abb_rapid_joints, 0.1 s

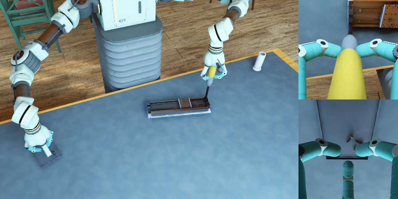R joints 55 57 -52 64 -143 107 67, 512 -533 41, 0 0 -100, 17 99 0, 25, tips 0 -21 132, 18 10 133, -18 10 133. L joints 101 49 -107 108 -118 97 -46, 481 264 171, 3 4 -100, 26 -96 -3, 24, tips 0 21 131, 16 -10 132, -18 -10 131. Torso joints 347. Base. Camera 1218 -331 986, -63 24 -73, 36 93 0
T_ROB_R: MoveAbsJ [54.8,56.7,-52.2,63.7,-143.5,106.8,66.8], vmax, fine, tool0;
T_ROB_R: g_MoveTo 25.0;
T_ROB_R: Set_thumb [0.0,-20.7,132.5];
T_ROB_R: Set_index [17.8,10.4,132.8];
T_ROB_R: Set_middle [-17.6,9.9,132.6];
T_ROB_L: MoveAbsJ [101.4,48.9,-106.7,108.2,-117.6,97.0,-46.2], vmax, fine, tool0;
T_ROB_L: g_MoveTo 24.3;
T_ROB_L: Set_thumb [0.0,21.0,131.5];
T_ROB_L: Set_index [16.4,-9.6,132.1];
T_ROB_L: Set_middle [-17.7,-10.1,131.3];
Set_torso [347.2];
Set_base [0.0,0.0,0.0];

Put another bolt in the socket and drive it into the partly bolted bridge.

T_ROB_R: MoveAbsJ [54.8,56.7,-52.2,63.6,-143.6,106.8,66.8], vmax, fine, tool0;
T_ROB_R: g_MoveTo 25.1;
T_ROB_R: Set_thumb [0.0,-20.3,132.5];
T_ROB_R: Set_index [17.6,10.3,132.7];
T_ROB_R: Set_middle [-17.7,9.9,132.5];
T_ROB_L: MoveAbsJ [100.9,48.9,-106.8,108.3,-118.0,96.6,-45.8], vmax, fine, tool0;
T_ROB_L: g_MoveTo 9.7;
T_ROB_L: Set_thumb [1.0,5.8,120.7];
T_ROB_L: Set_index [-2.0,4.7,115.2];
T_ROB_L: Set_middle [-3.4,-1.1,119.5];
Set_base [0.0,-0.1,0.0];
